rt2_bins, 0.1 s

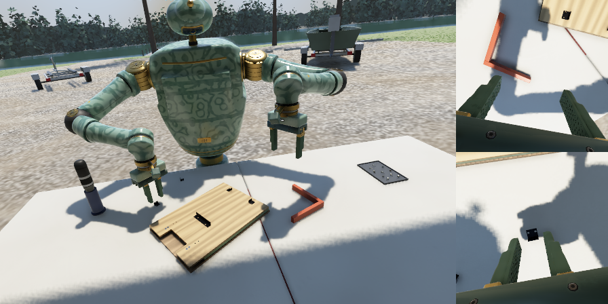R 445 -155 37, 0 0 -100, 76 -65 0, 32. L 450 300 183, 0 0 -100, -73 -69 0, 81. Base. Camera 1155 159 534, -90 -5 -44, -2 100 -9

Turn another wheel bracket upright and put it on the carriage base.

0 128 128 124 128 128 128 182 128 128 128 128 128 128 67 128 128 128
